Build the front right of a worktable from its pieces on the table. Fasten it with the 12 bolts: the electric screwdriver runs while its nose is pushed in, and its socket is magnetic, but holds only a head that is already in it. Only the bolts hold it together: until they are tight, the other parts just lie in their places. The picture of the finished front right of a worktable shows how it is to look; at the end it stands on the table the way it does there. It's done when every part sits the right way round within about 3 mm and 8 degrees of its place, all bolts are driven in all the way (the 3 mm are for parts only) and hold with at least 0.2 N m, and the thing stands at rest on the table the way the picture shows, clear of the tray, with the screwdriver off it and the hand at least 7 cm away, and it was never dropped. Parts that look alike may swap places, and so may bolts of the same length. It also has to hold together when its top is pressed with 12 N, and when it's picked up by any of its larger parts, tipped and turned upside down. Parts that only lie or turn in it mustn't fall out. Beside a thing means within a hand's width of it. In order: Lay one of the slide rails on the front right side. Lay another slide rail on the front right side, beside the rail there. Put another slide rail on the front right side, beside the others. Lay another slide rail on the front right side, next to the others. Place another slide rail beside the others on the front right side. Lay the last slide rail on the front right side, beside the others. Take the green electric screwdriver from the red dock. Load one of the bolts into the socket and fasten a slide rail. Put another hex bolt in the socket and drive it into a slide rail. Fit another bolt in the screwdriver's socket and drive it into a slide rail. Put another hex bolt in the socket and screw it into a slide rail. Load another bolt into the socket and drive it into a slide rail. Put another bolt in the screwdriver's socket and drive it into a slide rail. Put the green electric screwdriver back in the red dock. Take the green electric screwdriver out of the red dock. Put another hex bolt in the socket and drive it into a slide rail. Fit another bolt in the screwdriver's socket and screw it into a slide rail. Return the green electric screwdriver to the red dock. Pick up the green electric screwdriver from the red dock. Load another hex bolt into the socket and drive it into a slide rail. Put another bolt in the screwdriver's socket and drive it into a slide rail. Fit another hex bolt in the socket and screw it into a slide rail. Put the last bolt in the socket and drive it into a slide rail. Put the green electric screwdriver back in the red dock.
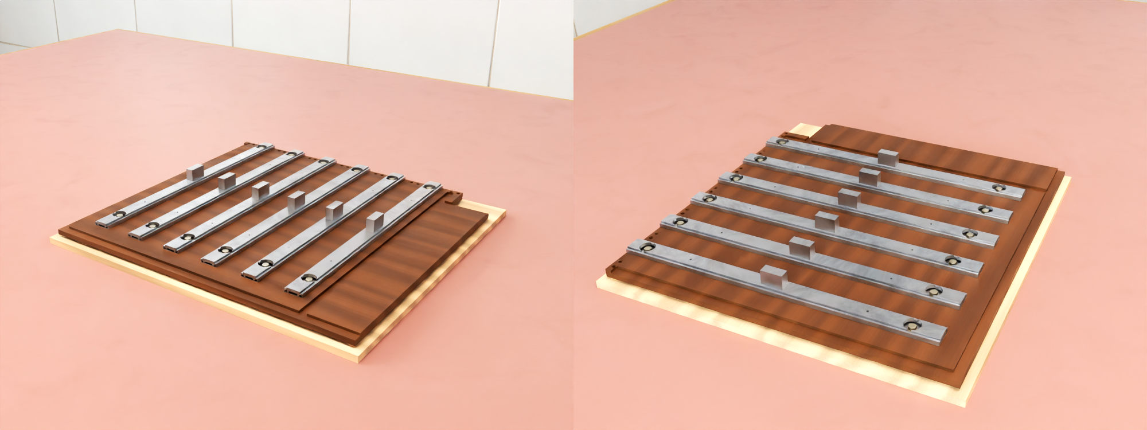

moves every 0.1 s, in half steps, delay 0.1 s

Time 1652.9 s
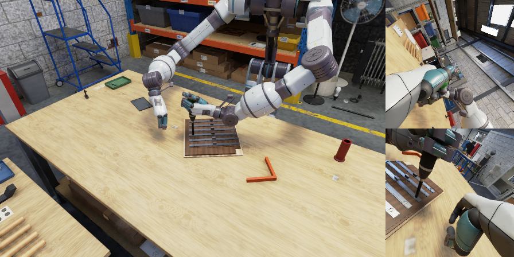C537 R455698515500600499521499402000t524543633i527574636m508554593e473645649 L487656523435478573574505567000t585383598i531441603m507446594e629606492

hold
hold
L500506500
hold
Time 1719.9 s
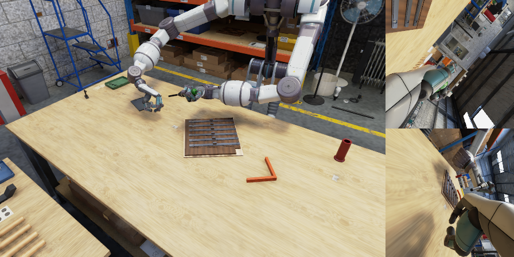C537 R436698552497581441597487478001t524543633i527573636m509554593e458614678 L488639527457414473536456582000t586383598i531442602m507448593e619654527

R455500563544462513500
R449498567546464512500
R445500567549468510500
R443500574551470509500
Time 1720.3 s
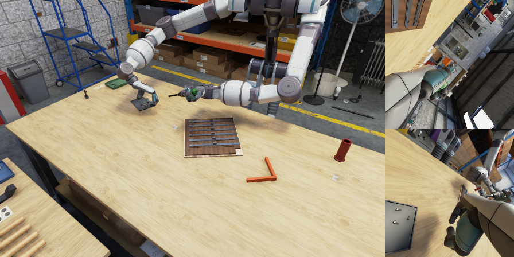C537 R427699566502594465600500504001t524543633i527573636m509554593e454611668 L488639527457414473536456582000t586383598i531442602m507448593e619654527

R446500580553472507500
R456512571544480507500
R472534549532486505500
R486546528519492504500
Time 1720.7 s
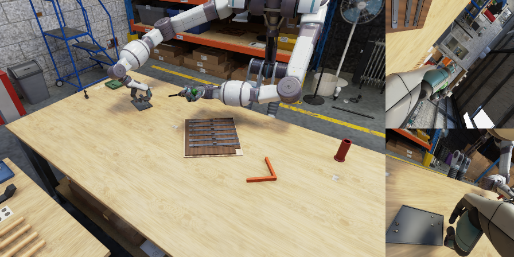C537 R416700584501600498597499524001t524543633i527573636m509554593e453611656 L488639527457414473536456582000t586383598i531442602m507448593e619654527

R494546510
R497532503
R500514502
hold
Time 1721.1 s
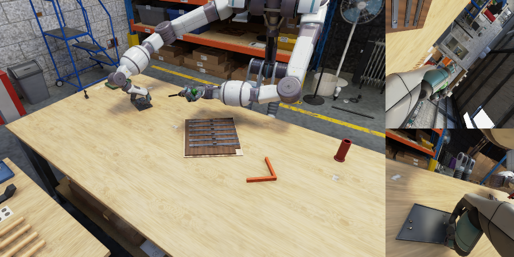C537 R414709588500600506596498527001t524543633i527573636m509554593e455615650 L488639527457414473536456582000t586383598i531442602m507448593e619654527

hold
hold
hold
hold
hold
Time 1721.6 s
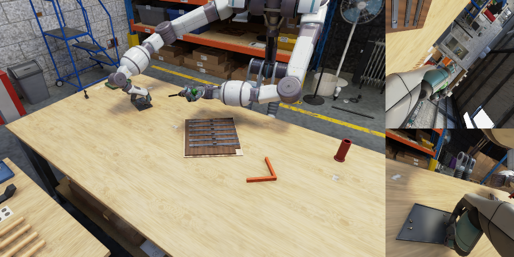C537 R414709588499600506596499527001t524543633i527573636m509554593e455615650 L488639527457414473536456582000t586383598i531442602m507448593e619654527

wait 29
R500500502
R503504505
R504506507
R502506510
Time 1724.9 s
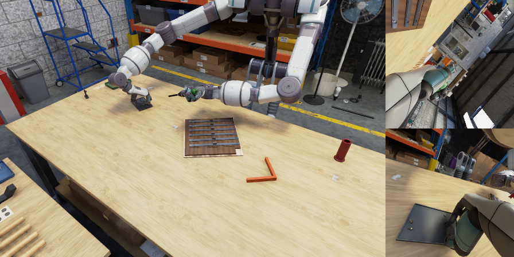C537 R414710588499600506596499527001t524543633i527573636m509554593e455615651 L488639527457414473536456582000t586383598i531442602m507448593e619654527

R502506510
R502510508
R501510506
R500510502
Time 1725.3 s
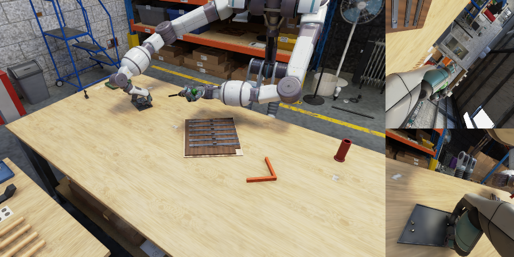C537 R415712590499600506596499527001t524543633i527573636m509554593e455615652 L488639527457414473536457582000t586383598i531442602m507448593e619654527

R502508500
R502508500
R500500500
Ri499501501
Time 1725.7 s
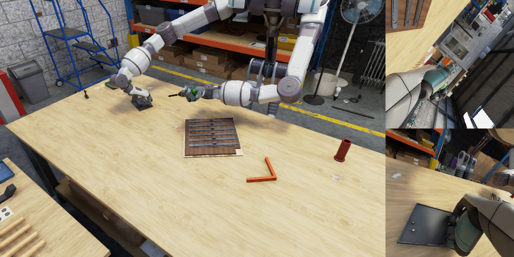C537 R415713590499600506596499527000t524543633i527573635m509554593e455616652 L489639527457414473537457582000t586383598i531442602m507448593e619654527

hold
hold
Ri499502500
hold
R500500500
Ri499501501
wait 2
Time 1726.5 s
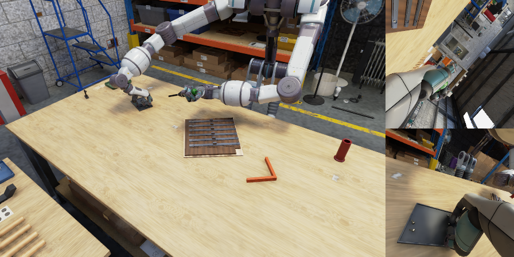C537 R415712590499600506596499527001t524543633i527574635m509554593e455616652 L488639527457414473536457582000t586383598i531442602m507448593e619654527

Ri500500501
hold
hold
hold
hold
hold
hold
Ri500499500
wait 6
Ri499500500
hold
Ri499501500
hold
hold
hold
R502500502
hold
hold
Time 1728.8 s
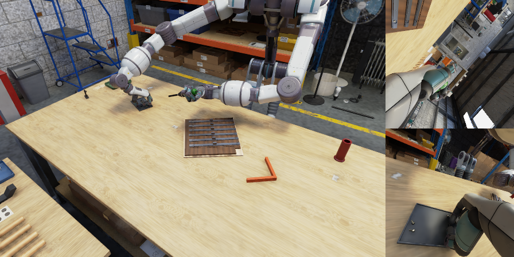C537 R415712590499600506596499527001t524543633i527574635m509554593e455615652 L488639527457414473536456582000t586383598i531442602m507448593e619654527

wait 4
Rt500501500i500499500
Rt500505500i500495500
hold
Rt500504500i501495500
Rt500503500i501495500
R500502500t500503500
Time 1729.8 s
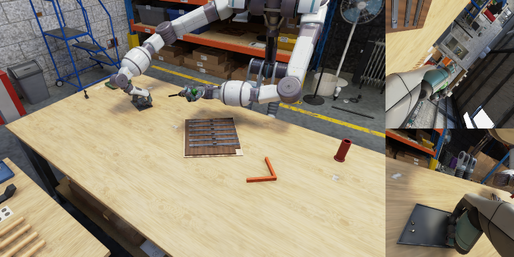C537 R415712590499600506596499527000t524547633i527569635m509554593e455615652 L488639527457414473536456582000t586383598i531442602m507448593e619654527

Rt500504500
R500504500t500500499m500500499
Rt500502499i500497499m500500497
Rm500499496
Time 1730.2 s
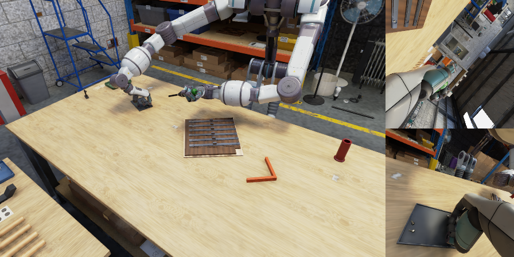C537 R415712590499600506596499527000t524550633i528566635m509554593e455616652 L488639527457414473536457582000t586383598i531442602m507448593e619654527

R500502500m500500496
Rt501502499m500500496
Rm500500496
Rm500500496
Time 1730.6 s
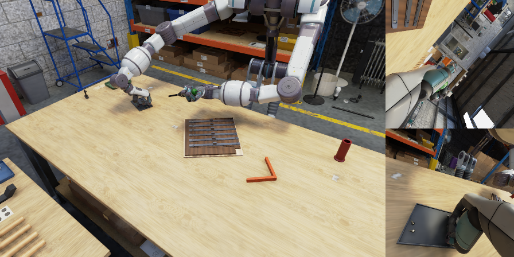C537 R415713590499600506596499527000t524549633i528565635m509554588e455616652 L488639527457414473536456582000t586383598i531442602m507448593e619654527

R500504500
Rm500501498
hold
hold
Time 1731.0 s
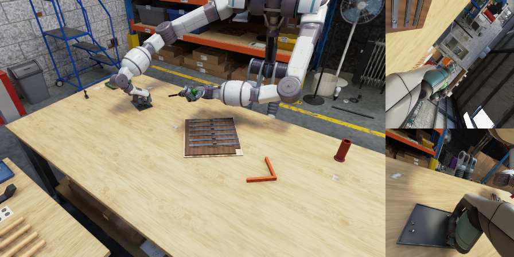C537 R415713590499600506596499527000t524549633i528565635m509555584e455616652 L488639527457414473536457582000t586383598i531442602m507448593e619654527

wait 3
R500500500
R498494498
R498486498
R498482498
R500486500
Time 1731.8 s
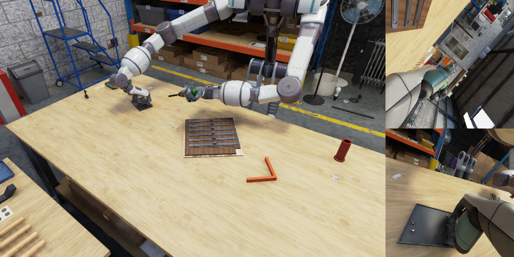C537 R415711590499600506596499527000t524549633i528565635m509555584e455615652 L488639527457414473536456582000t586383598i531442602m507448593e619654527

hold
R500498500
hold
hold
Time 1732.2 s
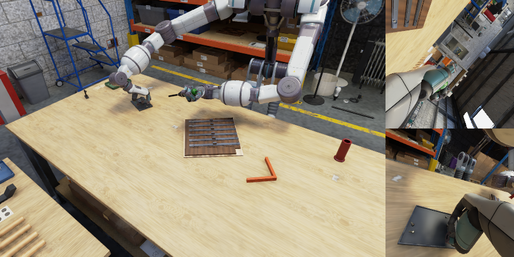C537 R415709590499600506596499527000t524549633i528565635m509555583e455614653 L488639527457414473536456582000t586383598i531442602m507448593e619654527

hold
Rt500502499
hold
hold
hold
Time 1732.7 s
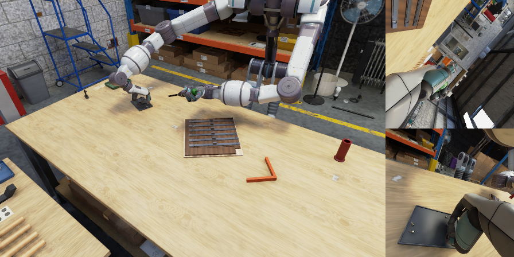C537 R415709590499600506596499527000t524549633i528565635m509555583e455614653 L488639527457414473536457582000t586383598i531442602m507448593e619654527

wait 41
R500494500
R500478498498500500500
R501466494494502499500
R503468485487508497500
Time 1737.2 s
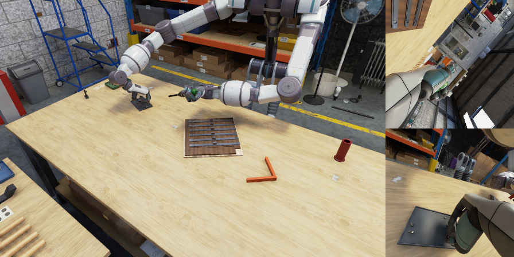C537 R415706590499600505596499527000t524549633i528565635m509555583e454613654 L488639527457414473536456582000t586383598i531442602m507448593e619654527

R505478478479512497500
R506486472474514495500
R506490472474514495500
R508492472474514495500
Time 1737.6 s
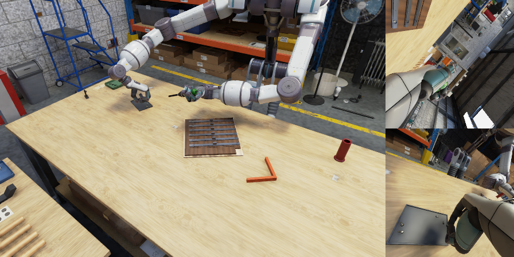C537 R416702584501600490598500518000t524549633i528565635m509555583e454611659 L488639527457414473536457582000t586383598i531442602m507448593e619654527

R508492470472514496500
R506492472472516496500
R505492474474516495500
R505490474474516495500
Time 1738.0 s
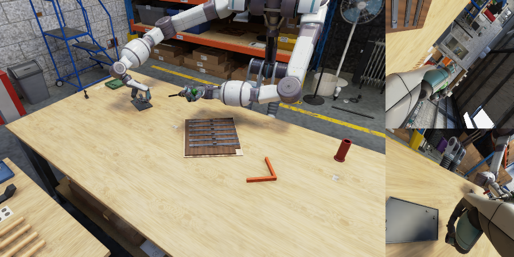C537 R417700577502596472600500507000t524549633i528564635m509555583e454611666 L488639527457414473536457582000t586383598i531442602m507448593e619654527

R505490476474516495500
R501486475474518495500t500503499
R500486473476520495500
R501488475478520495500
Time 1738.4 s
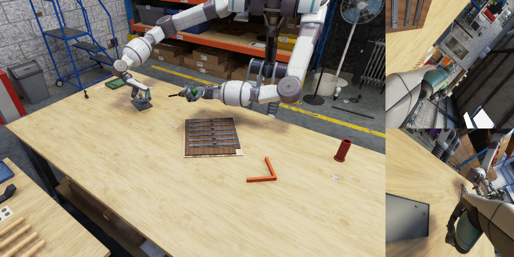C537 R418697570501590456600497495000t524549633i528565635m509555583e455610672 L488639527457414474536457582000t586383598i531442602m507448593e619654527

R501490477478520495500
R501488477478522495500
R501486477478522495500
R500484480480522494500
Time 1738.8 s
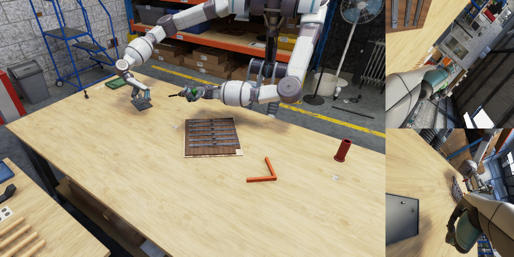C537 R418694565496583444598491480000t523550633i528565635m509555583e456610677 L488639527457414473536457582000t586383598i531442602m507448593e619654527

R498484480480524494500
R496484480482524494500
R496486482483524496500
R495486485485524495500
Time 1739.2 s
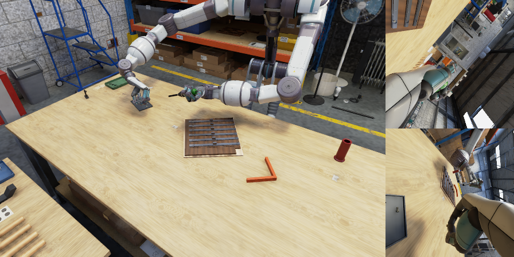C537 R417691560489575435592483465000t523550633i528565635m509555583e457610683 L488639527457414473536457582000t586383598i531442602m507448593e619654527

R493486487486526493500
R491486488486526493500e512508526
R489488488488526492500
R489490488488526492500
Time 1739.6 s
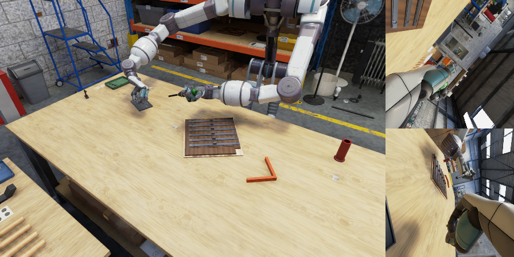C537 R415688557480570431583475451000t523550633i528565635m509555583e459610688 L488639527457414474537457582000t586383598i531442602m507448593e619654527

R488488490490526492500
R490490494492526492500
R490488494492528493500
R491492496494528493500
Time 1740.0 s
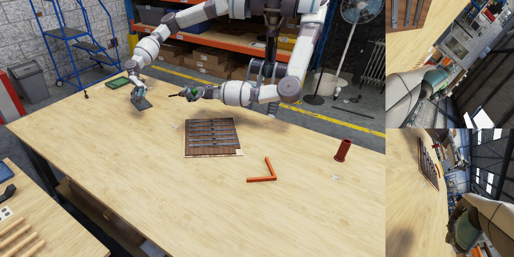C537 R412685555471567432570467437000t523550633i528565635m509555583e461611692 L488639527457414473536457582000t586383598i531442602m507448593e619654527

R489492496494528491500
R489494496496526491500
R491496496498526490500
R489496498498528490500
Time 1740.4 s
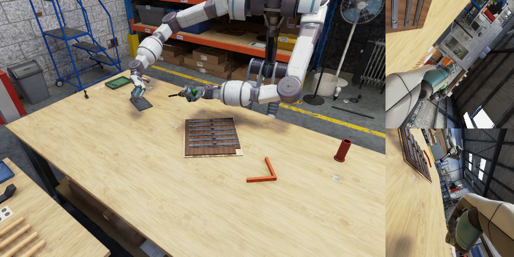C537 R409684554463568437554460426000t523550633i528565635m509555583e462611696 L488639527457414473536457582000t586383598i531442602m507448593e619654527

R490498502499528488500
R490498502499526488500
R490498502502526489500
R491502504504526489500
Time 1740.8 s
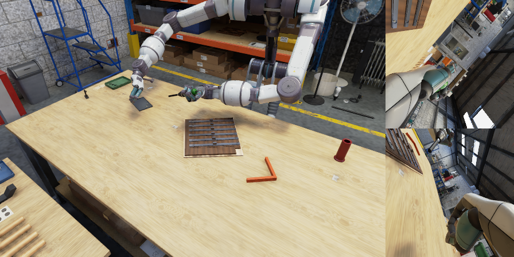C537 R406683554457571445534456417000t523550633i528565635m509555583e463611699 L488639527457414473537457582000t586383598i531442602m507448593e619654527

R491498506503526487500
R493500508505524487500
R496502509505524487500
R494504510507524486500
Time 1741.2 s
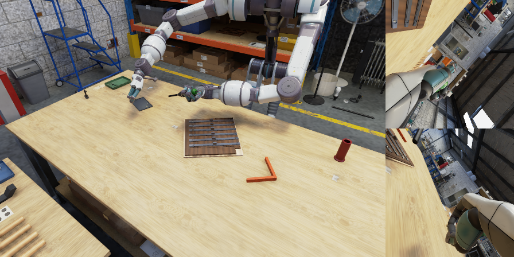C537 R404684556455578456514457411000t523550633i528564635m509555583e463608700 L488639527457414473536457582000t586383598i531442602m507448593e619654527

R496508509507524486500
R494506510509522486500
R499508513509522484500
R497506513509522484500
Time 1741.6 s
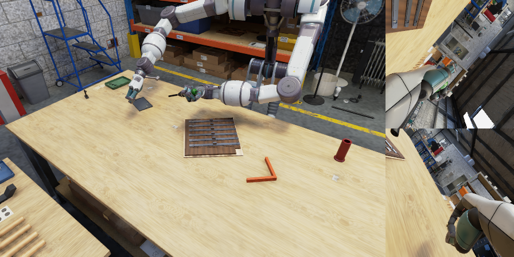C537 R403686559458585468493462408000t523550633i528564635m509555583e460602698 L488639527457414473536456582000t586383598i531442602m507448593e619654527

R501512514511520483500
R503510514513520483500
R503508516513520483500
R505506515512518481500
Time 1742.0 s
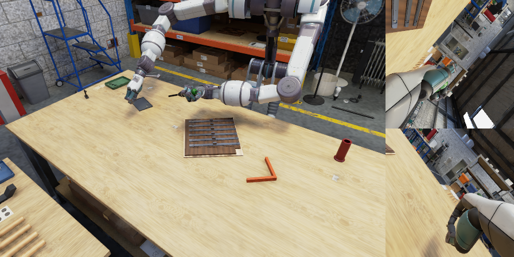C537 R404688562465592481474471408000t523550633i528564635m509555583e458596696 L488639527457414473536456582000t586383598i531442602m507448593e619654527

R508508517514518480500
R508506517514518480500
R510508516514516480500
R512508516514516480500t501503498
